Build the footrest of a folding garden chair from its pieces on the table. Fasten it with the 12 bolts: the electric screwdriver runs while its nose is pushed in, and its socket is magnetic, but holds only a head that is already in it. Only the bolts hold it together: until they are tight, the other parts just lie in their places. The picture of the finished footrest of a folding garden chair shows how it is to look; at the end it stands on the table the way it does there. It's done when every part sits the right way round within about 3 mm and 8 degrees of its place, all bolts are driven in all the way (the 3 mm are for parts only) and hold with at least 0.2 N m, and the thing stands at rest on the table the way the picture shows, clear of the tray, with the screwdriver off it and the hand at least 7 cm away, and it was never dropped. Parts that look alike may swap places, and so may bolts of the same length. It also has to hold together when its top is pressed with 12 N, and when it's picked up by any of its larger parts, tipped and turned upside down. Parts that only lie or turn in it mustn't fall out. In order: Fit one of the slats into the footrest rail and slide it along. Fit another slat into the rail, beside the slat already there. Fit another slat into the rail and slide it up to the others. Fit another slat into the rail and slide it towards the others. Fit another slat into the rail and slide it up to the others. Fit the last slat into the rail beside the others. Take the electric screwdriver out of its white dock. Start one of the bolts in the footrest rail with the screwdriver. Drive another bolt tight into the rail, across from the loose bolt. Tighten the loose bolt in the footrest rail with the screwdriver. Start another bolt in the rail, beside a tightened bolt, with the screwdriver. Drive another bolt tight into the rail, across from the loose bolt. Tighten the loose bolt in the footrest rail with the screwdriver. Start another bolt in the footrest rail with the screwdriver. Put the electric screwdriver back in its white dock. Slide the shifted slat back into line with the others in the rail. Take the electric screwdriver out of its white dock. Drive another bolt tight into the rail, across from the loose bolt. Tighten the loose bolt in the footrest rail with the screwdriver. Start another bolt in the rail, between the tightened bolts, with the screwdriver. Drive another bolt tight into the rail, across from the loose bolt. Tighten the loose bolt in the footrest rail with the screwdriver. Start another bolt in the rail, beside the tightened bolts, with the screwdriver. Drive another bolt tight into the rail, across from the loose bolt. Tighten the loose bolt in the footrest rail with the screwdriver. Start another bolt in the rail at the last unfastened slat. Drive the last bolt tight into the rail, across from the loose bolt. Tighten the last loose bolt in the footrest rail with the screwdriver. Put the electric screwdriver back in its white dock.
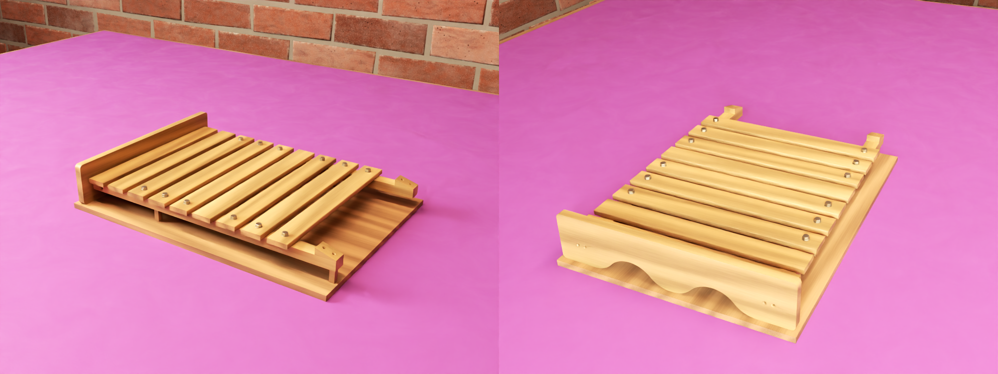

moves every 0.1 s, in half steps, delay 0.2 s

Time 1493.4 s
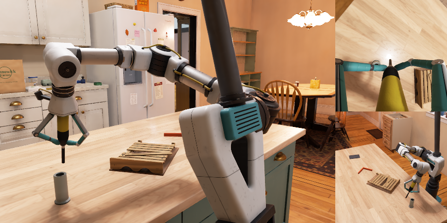C511 R413564451481594528569493572020t500483666i514507666m486507665e493496490

R509496489471500480500
R505502493483500489500
hold
R502496496
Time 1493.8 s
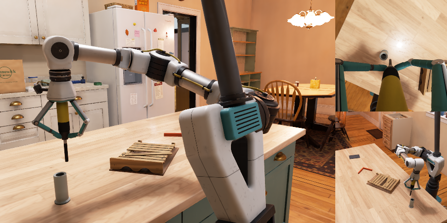C511 R417561446497600504568499573020t500483666i515507666m486508665e492503492

hold
hold
hold
hold
